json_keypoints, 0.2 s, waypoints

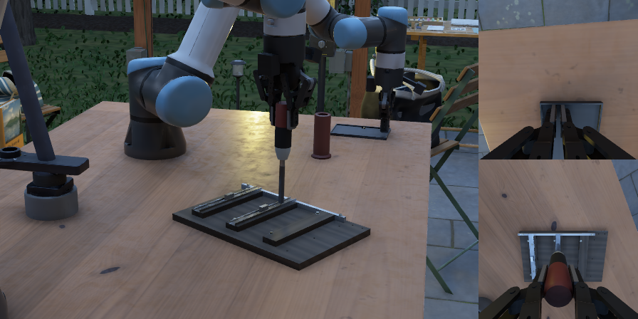R 436 89 962, 1 2 -100, 87 -50 0, 31. L 590 723 789, -1 0 -100, -7 -100 0, 6. Camera 687 -1263 1324, -23 92 -31, 97 24 0
{"right": {"points": [434.9, 87.1, 1082.2, 414.1, 101.9, 962.2, 458.5, 76.5, 962.3]}, "left": {"points": [590.3, 722.5, 909.1, 588.7, 710.2, 789.1, 590.4, 735.7, 789.2]}}

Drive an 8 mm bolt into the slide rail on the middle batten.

{"right": {"points": [434.8, 87.1, 1082.2, 423.3, 96.6, 962.2, 449.3, 81.7, 962.3]}, "left": {"points": [591.0, 722.2, 908.9, 589.7, 708.6, 788.9, 591.6, 736.3, 788.9]}}
